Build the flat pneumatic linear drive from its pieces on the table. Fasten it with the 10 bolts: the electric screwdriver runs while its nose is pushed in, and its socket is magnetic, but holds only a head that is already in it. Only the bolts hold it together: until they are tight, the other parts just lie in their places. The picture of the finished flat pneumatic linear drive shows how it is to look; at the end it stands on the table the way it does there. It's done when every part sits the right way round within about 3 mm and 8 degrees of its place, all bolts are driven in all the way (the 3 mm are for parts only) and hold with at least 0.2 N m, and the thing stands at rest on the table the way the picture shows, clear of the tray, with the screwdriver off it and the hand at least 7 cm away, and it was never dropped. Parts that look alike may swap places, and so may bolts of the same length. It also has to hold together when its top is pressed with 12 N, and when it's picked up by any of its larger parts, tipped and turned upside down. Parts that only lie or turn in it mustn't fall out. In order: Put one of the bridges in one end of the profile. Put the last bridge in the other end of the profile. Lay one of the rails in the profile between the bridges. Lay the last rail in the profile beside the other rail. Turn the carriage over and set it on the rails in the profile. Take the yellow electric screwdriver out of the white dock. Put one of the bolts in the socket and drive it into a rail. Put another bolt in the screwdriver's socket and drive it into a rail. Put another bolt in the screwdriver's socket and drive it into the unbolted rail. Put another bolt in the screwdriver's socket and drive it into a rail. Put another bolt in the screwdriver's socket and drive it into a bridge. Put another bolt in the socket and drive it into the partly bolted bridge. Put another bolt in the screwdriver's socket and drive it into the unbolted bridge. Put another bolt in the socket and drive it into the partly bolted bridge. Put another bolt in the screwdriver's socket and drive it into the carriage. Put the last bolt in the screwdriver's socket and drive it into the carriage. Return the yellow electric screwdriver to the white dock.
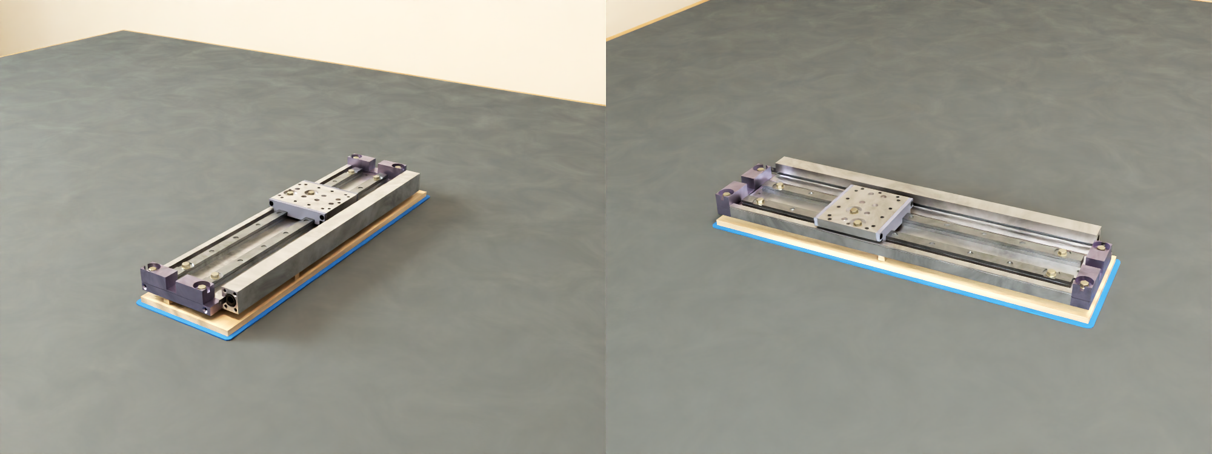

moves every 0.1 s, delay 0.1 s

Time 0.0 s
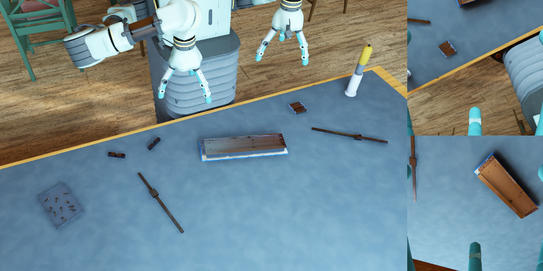C547 R487670462500600500593500536142t500418647i571541647m429541647e420631459 L562658492500600500407500464142t500582647i571459647m429459647e610617540

R499499501 L499499501
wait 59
Rt500501500i499500500m501500500
R497501501500499500500t500503501i496498502m504498502
R493506501500497500500t500507502i491495503m509495503
R484516500500493500500t500515504i481489505m519489505
R474526499500488500500t500524504i468482504m532482504
R464536499500484500500t500521503i473484502m527484502
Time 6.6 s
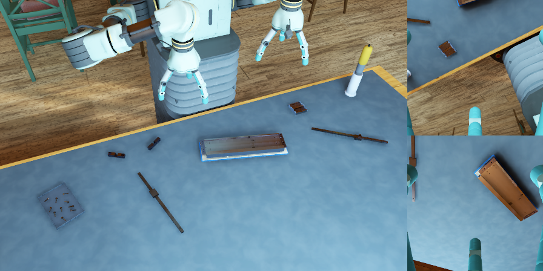C547 R485672462500600500592500540127t500427649i561535650m439535650e418633460 L562658492500600500407500464142t500582647i571459647m429459647e610617540

R458541500500482500500t500520499i474485497m526485497
R455544501500480500500t500510497i489494496m511494496
R455544500500480500500t500519493i478487486m522487486
R455545499500480500500t500490497i521512497m479512497
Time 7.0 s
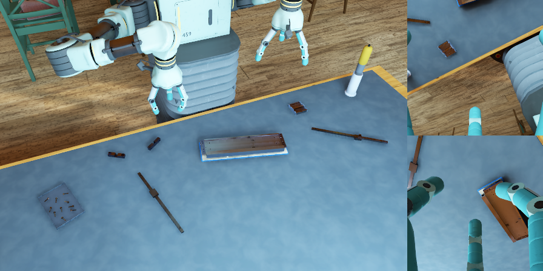C547 R471687461500600500581500559060t500453650i529517650m471517650e403642463 L562658492500600500407500464142t500582647i571459647m429459647e610617540

R456545498500480500500t500490498i520512500m480512500
R456544498500479500500t500491500i520511502m480511502
R456543498500479500500i502501500m498501500
R456543499499480500500t500505500i497498500m503498500
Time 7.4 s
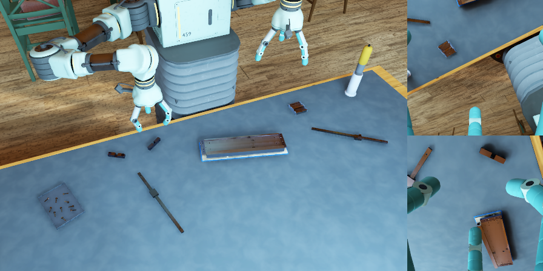C547 R455704460501600500563499578083t500448647i542524647m458524647e386651471 L562658492500600500407500464142t500582647i571459647m429459647e610617540

R456544500499480500500t500506500i496497500m504497500
R456545501499480500500t500511494i496497498m504497498
R456544500500480500500t500506497i495497495m505497495
R458542499500481500500t500506494i491495488m509495488
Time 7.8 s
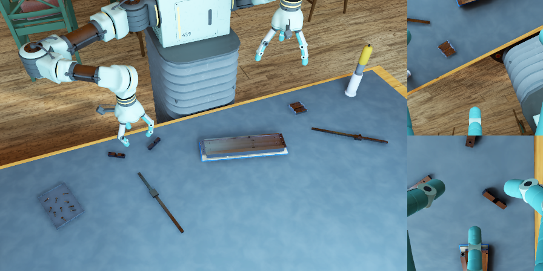C547 R439721460501600500541500591072t500456645i539522646m461522646e372657483 L562658492500600500407500464142t500582647i571459647m429459647e610617540

R461538498500482500500t500505494i495498493m505498493
R468531498499486500500t500505494i496498494m504498494
R477522499499490500500t500503496i497498495m503498495
R487512500499494501500
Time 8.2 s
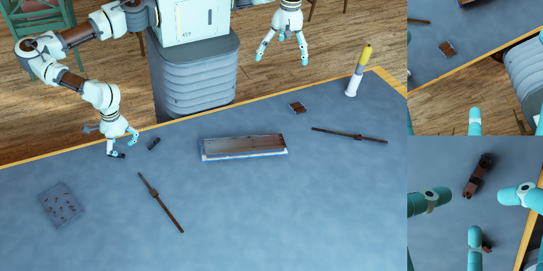C547 R424735459501600500519500598055t500464638i530518637m470518637e364660493 L562658492500600500407500464142t500582647i571459647m429459647e610617540

R494504501t500501498
Rt500502497
R500499501500500500500t500503500i498499500m502499500 L501499502
R501498501i495497498m505497498
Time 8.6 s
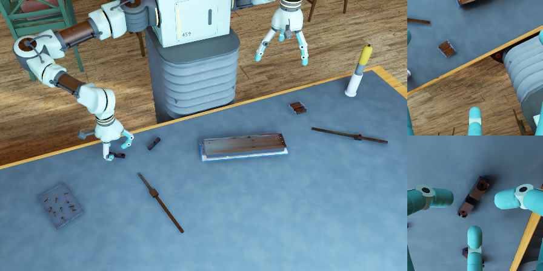C547 R420739459500600500514500599049t500466634i528516632m472516632e363660495 L562658492500600500407500464142t500582647i571459647m429459647e610617540

Rt500499501i500501500m500501500
Rt500500498
Ri503502501m497502501
Rt500501498
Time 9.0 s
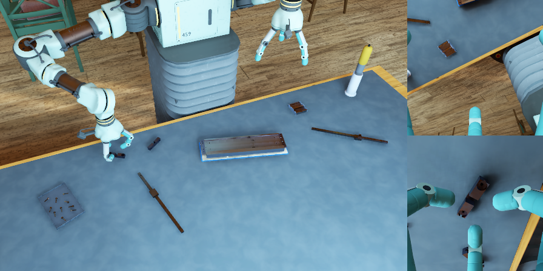C547 R421739459500600500514500599046t500467635i526515632m474515632e363660495 L562658492500600500407500464142t500582647i571459647m429459647e610617540

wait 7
Rt500501500i499499500m501499500
R501501501
R501504502t500503499i496497498m504497498
R502509502500501500500t500503499i495497498m505497498
R503512503
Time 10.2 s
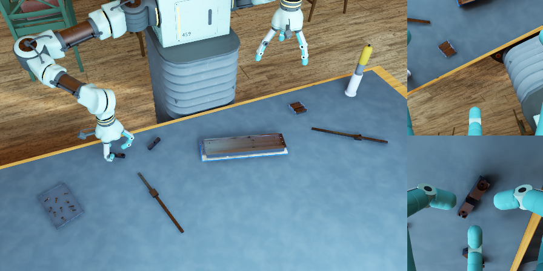C547 R421740459500600500514500599044t500470632i526515632m474515632e363660494 L562658492500600500407500464142t500582647i571459647m429459647e610617540

R503513502t500504499i495497499m505497499
R502511502t500504499i496498499m504498499
R501508501t500504499i496498499m504498499
R500505501t500503500
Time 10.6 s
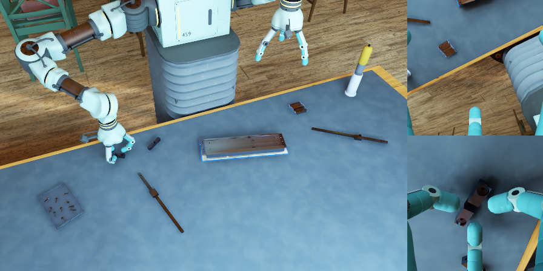C547 R422744459500600500515500599032t500474631i520511630m480511630e364662493 L562658492500600500407500464142t500582647i571459647m429459647e610617540

R500502501i497499500m503499500
Rt500502500i497499500m502499500
Rt500499502i503502503m497502503
Rt500504502i499499503m501499503
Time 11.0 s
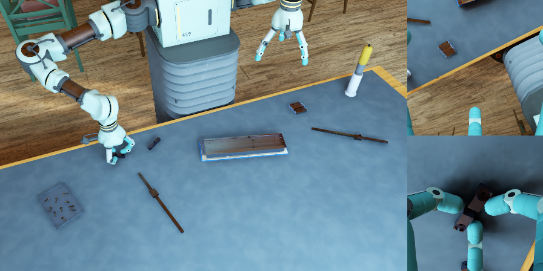C547 R422746459500600500515500599026t500477632i517510630m482510630e364662493 L562658492500600500407500464142t500582647i571459647m429459647e610617540

hold
Rt500505500i496498501m504498501
Rt500505500i496497500m504497500
Rt500504500i496497500m505497500
Rt500501500i495497500m505497500
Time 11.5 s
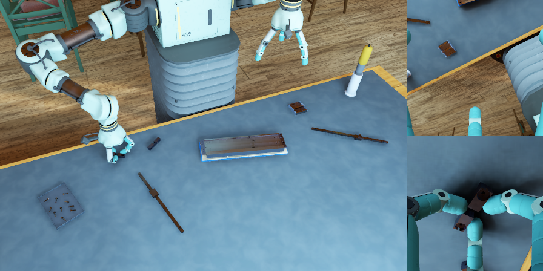C547 R422746459500600500515500599019t500483633i515509633m485509633e364662493 L562658492500600500407500464142t500582647i571459647m429459647e610617540

Rt500499500i500500499m505497500
Ri501500499m505497499
Rt500499499m505496499
Rt500502499i498499500m501498499
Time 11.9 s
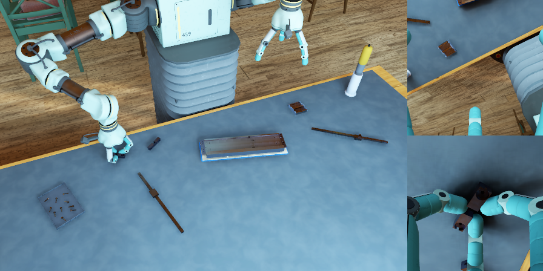C547 R422746459500600500515500599014t500482633i513508632m490507633e364662493 L562658493500600500407500464142t500582647i571459647m429459647e610617540

Rt500505498i495497498m503498497
Rt500506497i494496497m503497496
Ri496497497
Rm504496496
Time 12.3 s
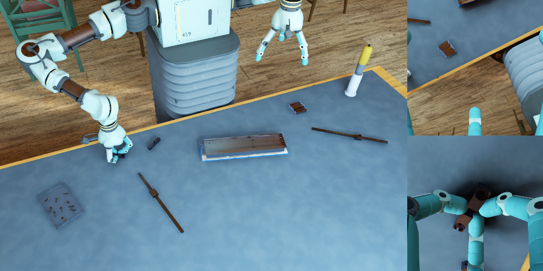C547 R422746459500600500515500599011t500483633i510507632m492507632e364662493 L562658492500600500407500464142t500582647i571459647m429459647e610617540

hold
R501496501
R501492501
R501484501m502497498
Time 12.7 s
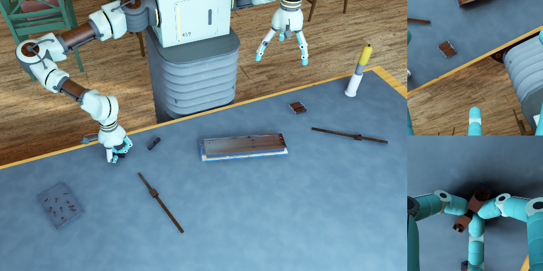C547 R422746459500600500515500599009t500483632i509506631m493506631e364662493 L562658492500600500407500464142t500582647i571459647m429459647e610617540

R500478501
R500478501
R501482501
R501489501m502496498
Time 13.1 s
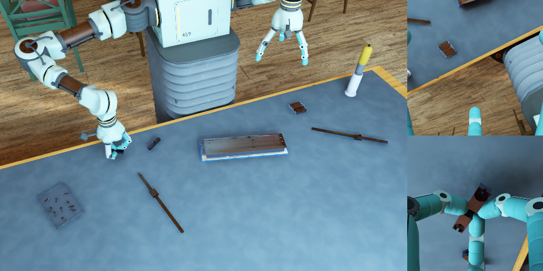C547 R422740459500600500515500599009t500483632i509506631m493506631e363661494 L562658492500600500407500464142t500582647i571459647m429459647e610617540

hold
hold
hold
hold
hold
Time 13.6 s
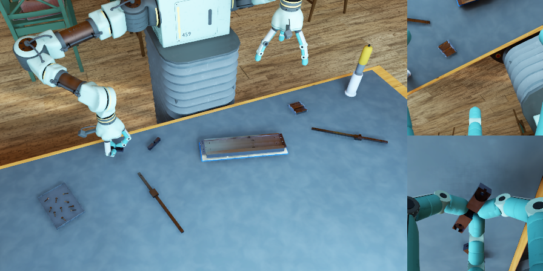C547 R422737459500600500515500599009t500483632i509506631m493506631e363660494 L562658492500600500407500464142t500582647i571459647m429459647e610617540

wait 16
R500495501
R500490501
R500483501
R500478501
R500477501
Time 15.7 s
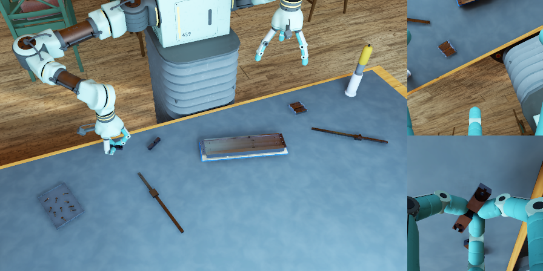C547 R421734459500600500515500599009t500483632i509506631m493506631e363659495 L562658492500600500407500464142t500582647i571459647m429459647e610617540

R500479501
R500485502
hold
hold
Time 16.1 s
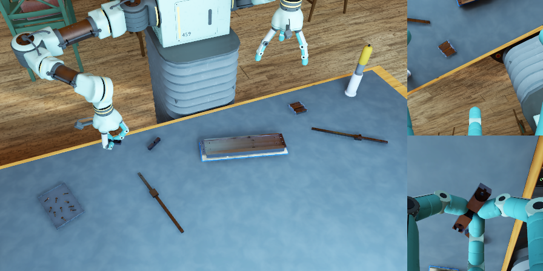C547 R421727459500600500515500599009t500483632i509506631m493506631e362657496 L562658492500600500407500464142t500582647i571459647m429459647e610617540

hold
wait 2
B499503500
B494513500
B488527500
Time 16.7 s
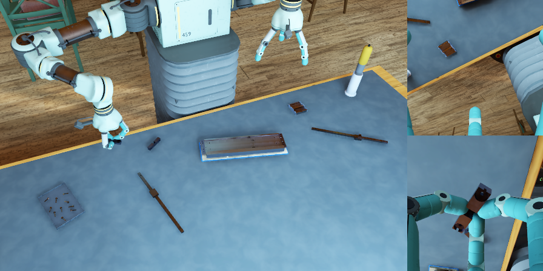C547 R422728459501600500515500599009t500483632i509506631m493506631e362657496 L562658493500600501407500464142t500582647i571459647m429459647e610617540

B482540500
B478549500
B476552500
B478549500
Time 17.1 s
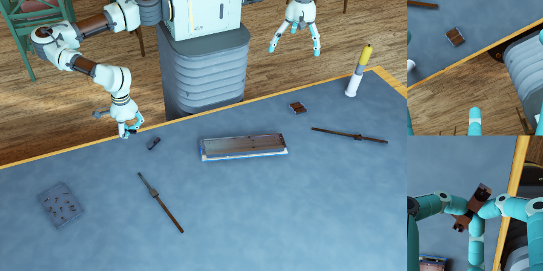C547 R436727474500600500515500599009t500483632i509506631m493506631e374657507 L576658507500600500407500464142t500582647i571459647m429459647e623618553

B481541500
B487530500
B493515500
R497501498
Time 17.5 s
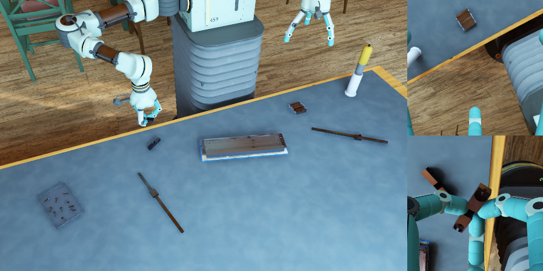C547 R448727486500600500515500599009t500483632i509506631m493506631e387657521 L589658520499600500407499464142t500582647i571459647m429459647e635617565

hold
hold
hold
R503496503499500500500
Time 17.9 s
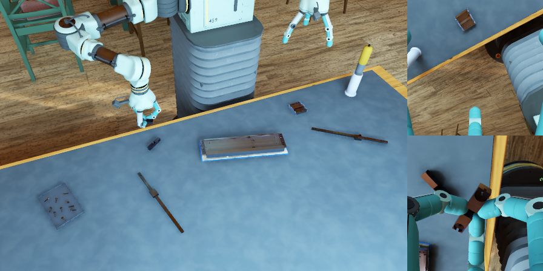C547 R447728485501600500515500599009t500483632i509506631m493506631e388657522 L587658518500600501407500464142t500582647i571459647m429459647e636617566

R502497503
hold
hold
hold
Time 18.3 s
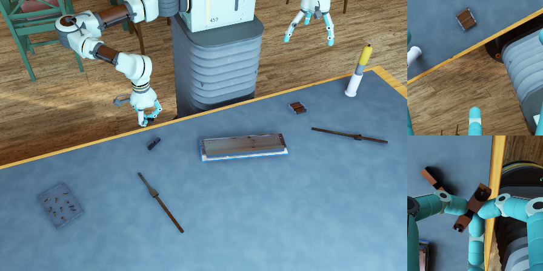C547 R448727486501600499515501599009t500483632i509506631m493506631e388657522 L588658519500600500407500464142t500582647i571459647m429459647e636617567

hold
hold
hold
hold
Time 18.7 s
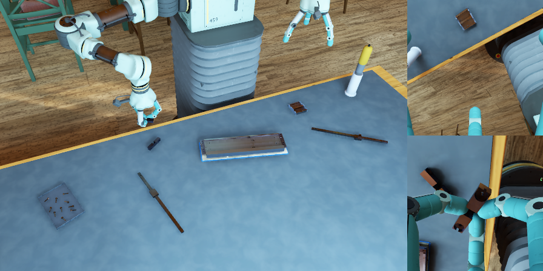C547 R447727486501600500515500599009t500483632i509506631m493506631e388657522 L588658519500600500407500464142t500582647i571459647m429459647e636617566

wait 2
R501498501 Lt500499500i499501500m501501500
R506498501500500499500 Lt500495502i494504503m506504503
R513497501501500497500 Lt500491503i489506504m511506504
R526497501502500494500 L499502500499496502500t500500499i500500499m500500499
R538496501503500492500 L498507497499491503500t500500498i501499498m499499498
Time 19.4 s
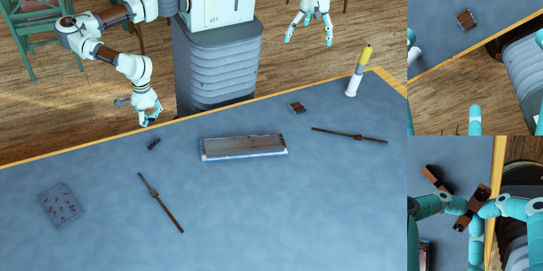C547 R449727486502600500515500599009t500483632i509506631m493506631e388658522 L588658519500600500407500464137t500577648i566462649m434462649e636617566

R550495501504500490500 L495516493499483507500t500501499i501499499m499499499
R557494501504500488500 L492524489498477510500t500490502i487507503m513507503
R560494501505500487500 L489532487499470513500t500479504i473515504m527515504
R562494501505500487500 L487535485499466515500t500477503i471517502m529517502
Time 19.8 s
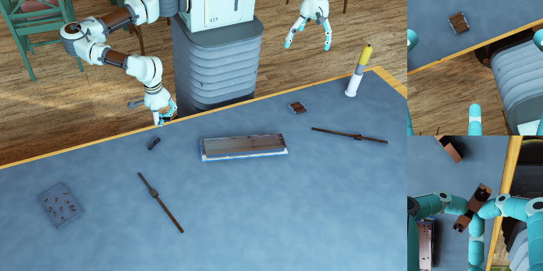C547 R466726485514599504515494599009t500483632i509506631m493506631e395660513 L585663516493600498415493448131t500575648i563463649m437463649e638624565

R562494500505500487500 L486538484501464516500t500478499i472517497m528517497
R561495500504500487500 L486539484502464517500t500484497i482511495m518511495
R560496501504500487500e533513475 L487539485504464517500t500504496i512493496m488493496
R560496501504500487500 L487538485505464518500t500506497i516490498m484490498
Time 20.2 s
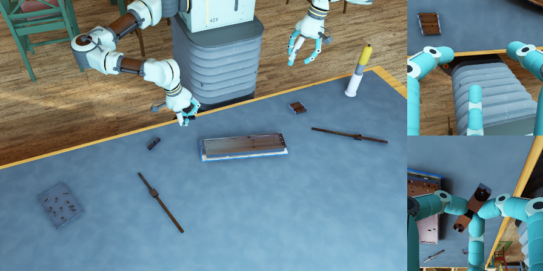C547 R489724485529595511513485598008t500483632i509506631m493506631e405665503 L580677510476597492447480417059t500546649i529484648m471484648e641642562

R559496501505500487500 L487538484507465519500t500508499i516490499m484490499
R558495501505500487500 L487537483508466519500t500498500i503498500m497498500
R558495501505500487500 L486538483510467520500i499501500m501501500
R559494501504500487500 L484538483511468520500t500496500i496502500m503502500
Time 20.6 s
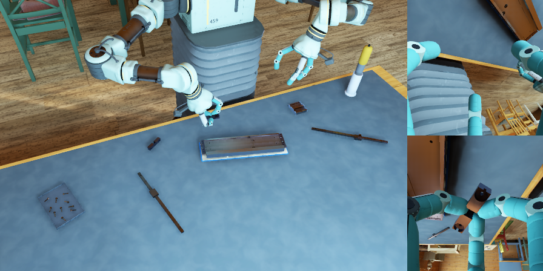C547 R511723485544588517510477597008t500483632i509506630m493506631e417670496 L575691503459590486493481402088t500553647i545474647m455474647e642661562

R560493500504500487500m501496498 L484539482513468521500t500495500i496503500m504503500
R559494501504500487500 L485539482514470521500t500491500i496503500m507504500
R555495502504501488500 L487537483514472520500t500495500i496503500m504503500
R548495503504501489500m502497498 L488532485513476518500t500495500i496502500m504503500
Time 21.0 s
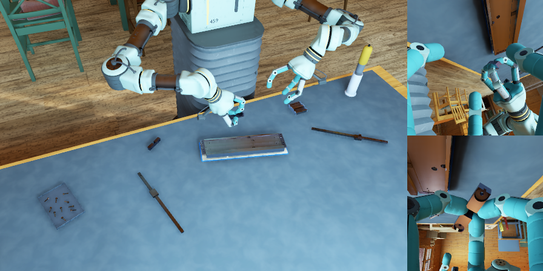C547 R533721485557579522505470595008t500483632i509506630m493506631e431677490 L569705496444580480535501406076t500545647i540477647m460477647e639680564

R536495502503500492500 L491523488510482514500t500495500i495502500m505503500
R524495502502500494500 L494515492507488510500i495502500e488523503
R512496501 L496507496i496502499m504502499
L498502500501497502500t500491498i489507497m511506497
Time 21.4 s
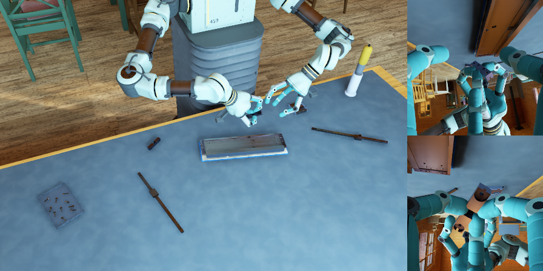C547 R548720486565572525502466594008t500484632i509506630m493506631e441682489 L565715491435572476554522419064t500539647i535479647m466481647e634692565

Lt500499500i499501500m501500500
Lt500502500
hold
hold
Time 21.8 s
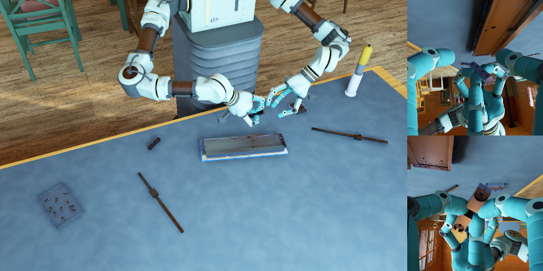C547 R549719486566571525502465594008t500484632i509506630m493506631e442682489 L565716490434571475556524421056t500536646i531482646m469482646e634694566

hold
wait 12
R501499501500501501500 L502499501500501499500
R503500500501503503500 L508498502501501497500
R506500499503506508500 L520497504501503494500
